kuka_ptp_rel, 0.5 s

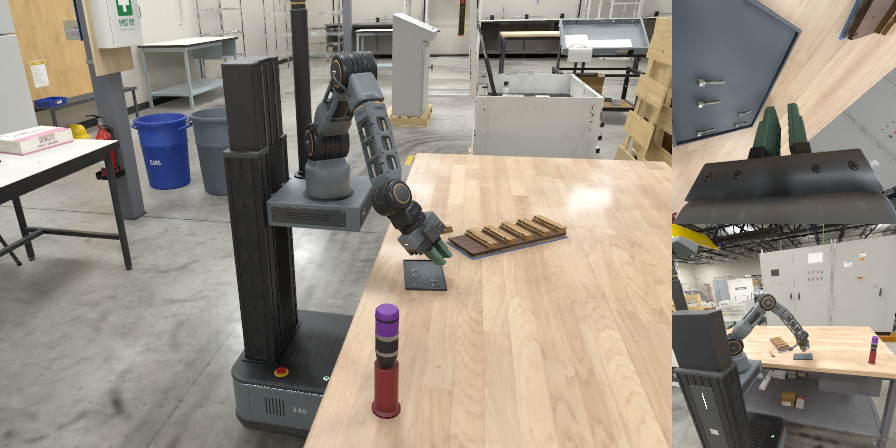R joints 56 39 107 71 37 -73, 428 -354 54, 63 8 -77, 51 71 49, 13. Torso joints 432. Base. Camera 471 -1516 616, -23 89 -38, 97 24 -3

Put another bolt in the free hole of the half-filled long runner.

PTP_REL {A1 6.70, A2 1.32, A3 0.61, A4 11.92, A5 -0.52, A6 -44.58}
